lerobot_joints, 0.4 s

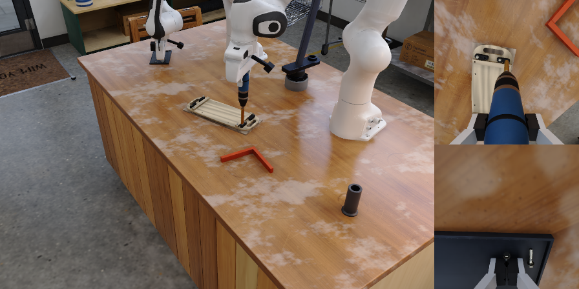R joints -5 23 -17 153 57 7 -45, 368 -569 15, 1 -1 -100, 53 85 0, 2. L joints 31 -14 2 154 1 41 -27, 395 138 216, 0 1 -100, 87 50 0, 37. Camera 1173 1180 917, -43 -67 -60, -84 55 -2
{"right_j1.pos": -5.3, "right_j2.pos": 22.8, "right_j3.pos": -16.6, "right_j4.pos": 153.1, "right_j5.pos": 56.9, "right_j6.pos": 7.4, "right_j7.pos": -45.5, "right_grip.pos": 2, "left_j1.pos": 31.4, "left_j2.pos": -14.5, "left_j3.pos": 2.2, "left_j4.pos": 153.7, "left_j5.pos": 0.8, "left_j6.pos": 41.0, "left_j7.pos": -26.7, "left_grip.pos": 46}

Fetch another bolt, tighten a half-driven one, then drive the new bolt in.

{"right_j1.pos": -5.3, "right_j2.pos": 22.8, "right_j3.pos": -16.6, "right_j4.pos": 153.1, "right_j5.pos": 56.9, "right_j6.pos": 7.4, "right_j7.pos": -45.5, "right_grip.pos": 0, "left_j1.pos": 31.3, "left_j2.pos": -14.0, "left_j3.pos": 2.3, "left_j4.pos": 153.8, "left_j5.pos": 0.7, "left_j6.pos": 40.4, "left_j7.pos": -26.6, "left_grip.pos": 0}
